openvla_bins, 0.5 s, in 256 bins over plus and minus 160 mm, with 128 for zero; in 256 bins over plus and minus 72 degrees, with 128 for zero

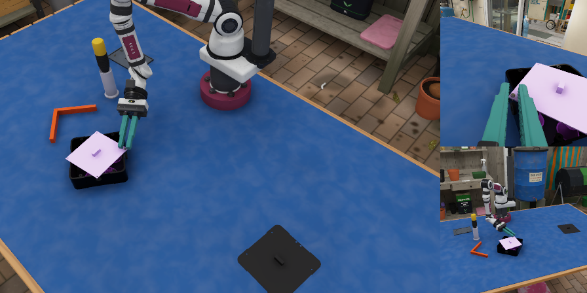R -268 -6 1173, -11 92 -39, -99 -7 10, 12. Camera 961, 0 -64 -77

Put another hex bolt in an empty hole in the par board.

120 84 89 132 127 125 38
